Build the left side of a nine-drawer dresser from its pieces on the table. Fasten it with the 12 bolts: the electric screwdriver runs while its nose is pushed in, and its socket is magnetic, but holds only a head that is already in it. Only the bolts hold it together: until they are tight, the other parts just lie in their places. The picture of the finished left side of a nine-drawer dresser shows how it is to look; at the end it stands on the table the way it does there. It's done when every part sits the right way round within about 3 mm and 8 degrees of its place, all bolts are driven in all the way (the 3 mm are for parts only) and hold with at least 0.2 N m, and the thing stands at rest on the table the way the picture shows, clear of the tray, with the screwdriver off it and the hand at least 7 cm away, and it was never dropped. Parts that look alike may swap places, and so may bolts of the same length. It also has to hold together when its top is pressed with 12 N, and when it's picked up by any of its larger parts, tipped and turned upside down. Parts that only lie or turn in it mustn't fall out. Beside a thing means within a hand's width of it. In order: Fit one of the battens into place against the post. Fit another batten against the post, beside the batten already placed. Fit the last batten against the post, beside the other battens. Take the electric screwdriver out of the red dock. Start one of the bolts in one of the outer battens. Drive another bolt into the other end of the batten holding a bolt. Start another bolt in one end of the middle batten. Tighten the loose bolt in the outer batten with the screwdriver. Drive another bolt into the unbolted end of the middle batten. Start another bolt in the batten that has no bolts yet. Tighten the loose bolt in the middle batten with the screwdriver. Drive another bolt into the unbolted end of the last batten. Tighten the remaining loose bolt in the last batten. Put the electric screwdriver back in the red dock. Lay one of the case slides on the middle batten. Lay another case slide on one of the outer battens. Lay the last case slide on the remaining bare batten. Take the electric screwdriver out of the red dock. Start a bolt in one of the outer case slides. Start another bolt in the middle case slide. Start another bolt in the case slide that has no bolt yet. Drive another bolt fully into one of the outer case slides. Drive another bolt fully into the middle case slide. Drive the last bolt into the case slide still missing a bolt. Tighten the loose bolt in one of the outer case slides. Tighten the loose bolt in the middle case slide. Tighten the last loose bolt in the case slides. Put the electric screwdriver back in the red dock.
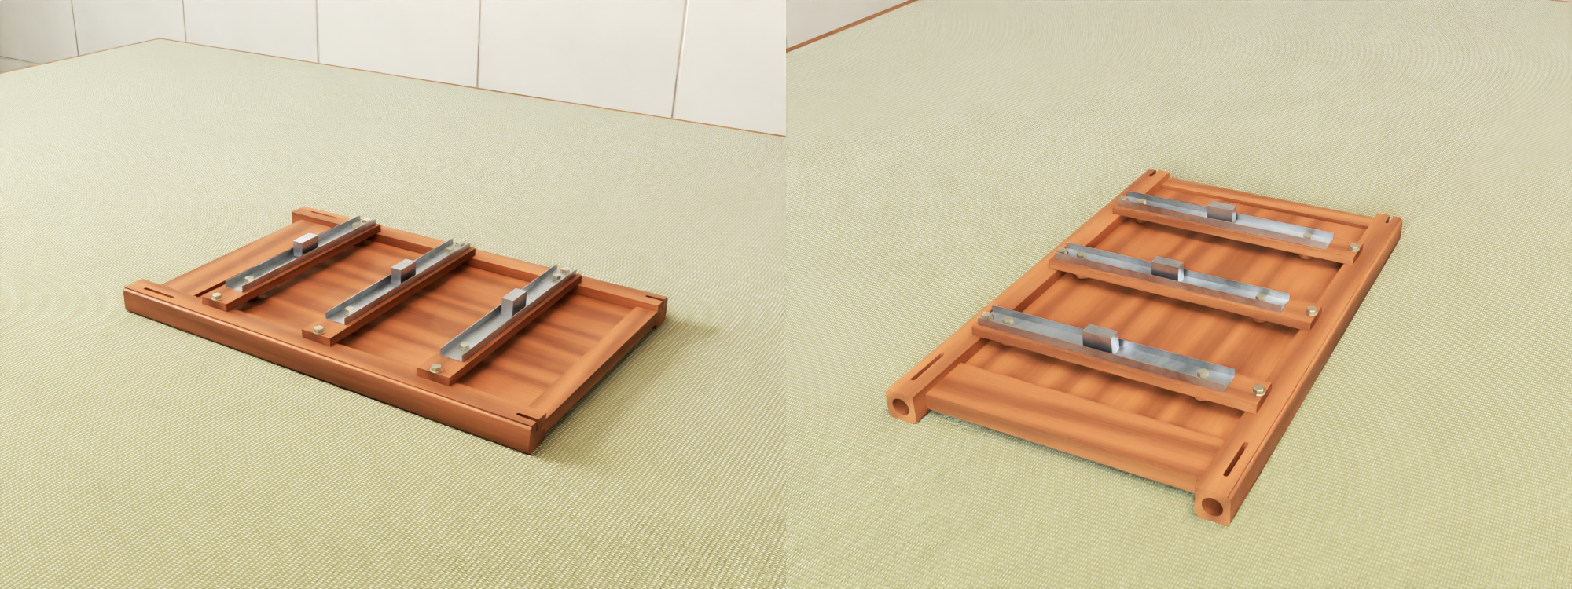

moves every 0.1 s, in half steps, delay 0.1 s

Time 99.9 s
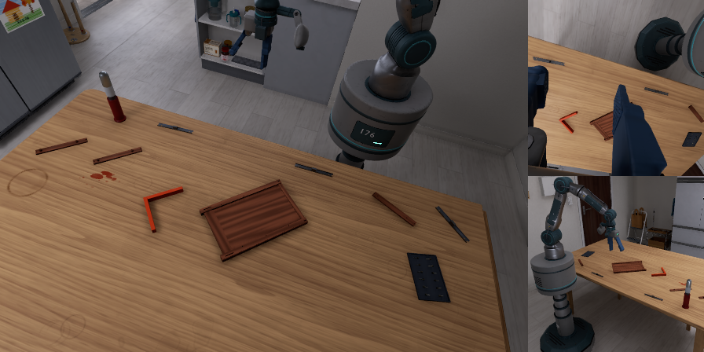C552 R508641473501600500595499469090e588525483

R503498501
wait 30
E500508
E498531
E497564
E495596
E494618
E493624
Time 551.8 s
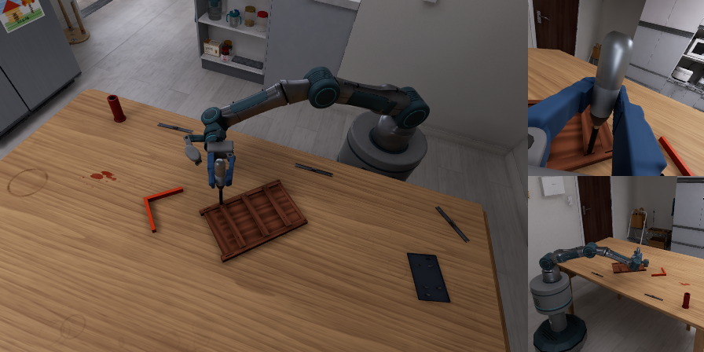C552 R478683380510506401400500490029e560649463

hold
R504502500
R502506500
hold
R502504500
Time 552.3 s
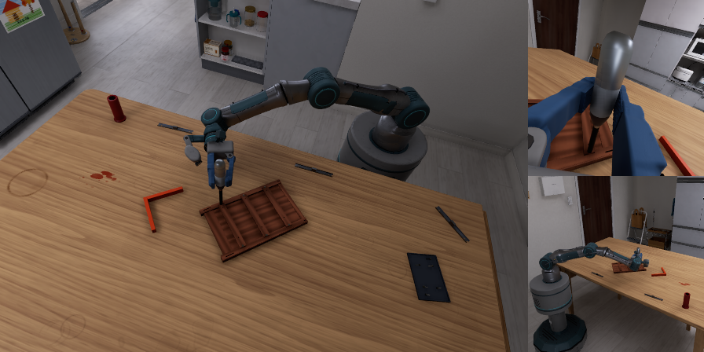C552 R478684380510507401400501490029e560650463

hold
hold
R504502500
hold
hold
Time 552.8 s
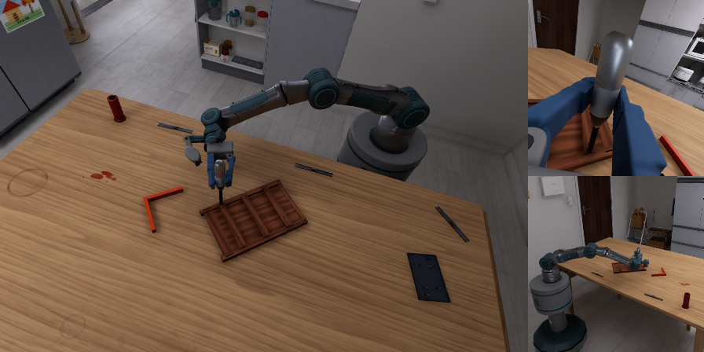C552 R478684380510507401400501490029e560650463

hold
hold
R504502500
hold
hold
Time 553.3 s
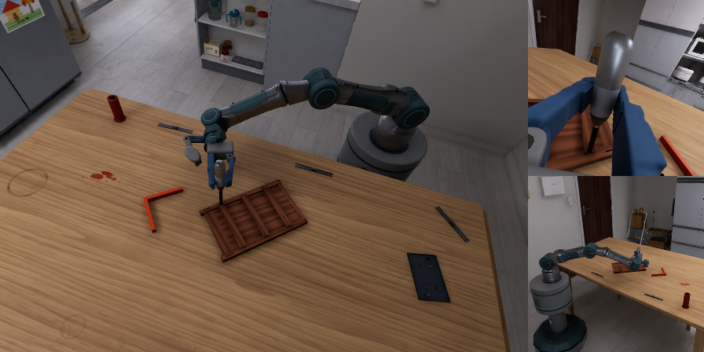C552 R478684380510507401400501490029e560650463

R502502502
hold
hold
hold
R504500500
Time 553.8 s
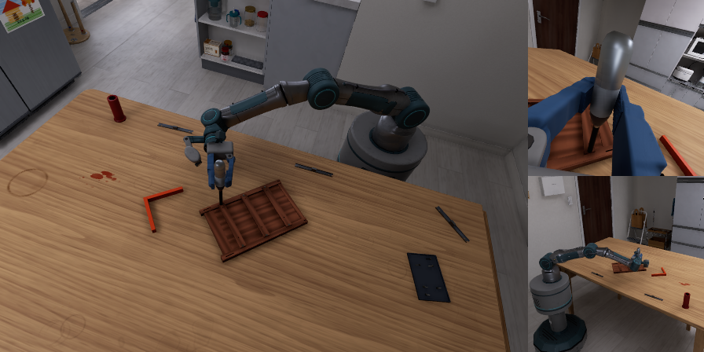C552 R478684380510507401400501490029e560650463

hold
hold
hold
hold
R504502500
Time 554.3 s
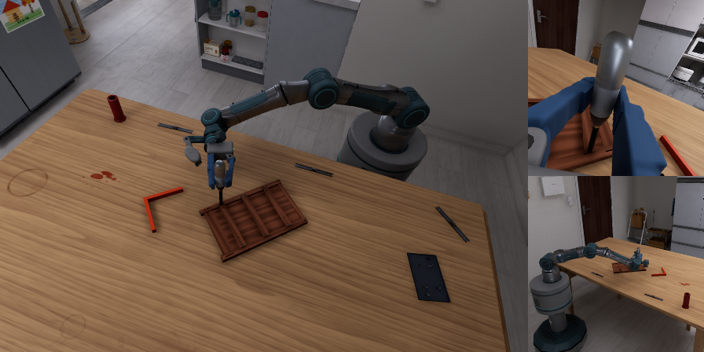C552 R478684380510507401400501490029e560650463

hold
hold
hold
hold
R502496502
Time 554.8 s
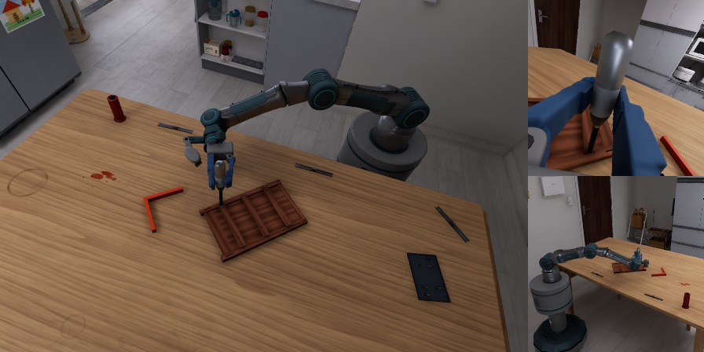C552 R478685379510507401401500490029e560651463

R502494502
hold
R504496502
hold
hold
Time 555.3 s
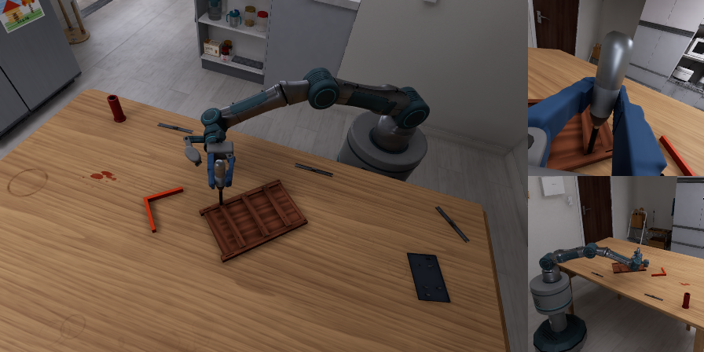C552 R478684380510507401400501490029e560650463

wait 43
R504498500
R504498498
R502498498502500500500
hold
hold
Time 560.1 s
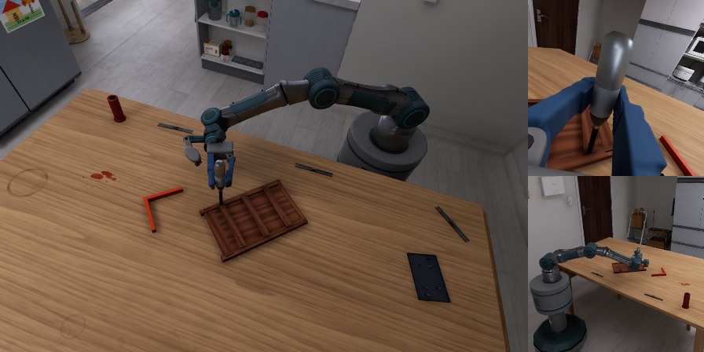C552 R478684379510508401400501490029e560650463

R504496500
R504498498
R504498498502500500500
hold
hold
